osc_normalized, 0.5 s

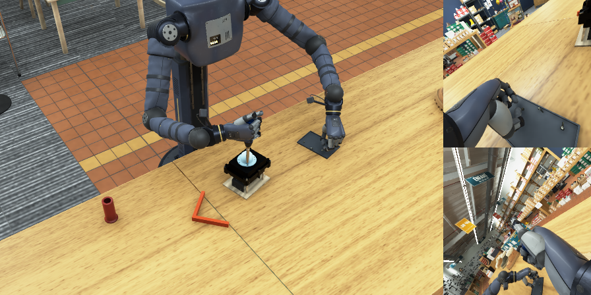R 580 -170 321, -17 98 11, 98 16 11, 0, tips 67 94 79, 21 39 77, 5 31 68, -11 30 67, -28 41 75. L 621 149 21, -6 -20 -98, -90 44 -4, 3, tips 17 -34 106, 18 -60 108, 7 -43 74, -9 -40 66, -21 -39 60. Base. Camera 1607 -1094 1415, -60 44 -67, 60 80 -1

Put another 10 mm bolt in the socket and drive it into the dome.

[0.000, 0.000, 0.000, 0.000, 0.000, 0.000, 1.00, 0.000, 0.000, 0.000, 0.000, 0.000, 0.000, 0.000, 0.000, 0.000, 0.000, 0.000, 0.000, 0.000, 0.000, 0.000, -0.008, 0.001, -0.071, 0.002, 0.000, -0.115, 0.93, 0.000, 0.000, 0.000, 0.000, 0.000, 0.000, 0.000, 0.000, 0.000, 0.000, 0.000, 0.000, 0.000, 0.000, 0.000, 0.000, 0.000, 0.000]
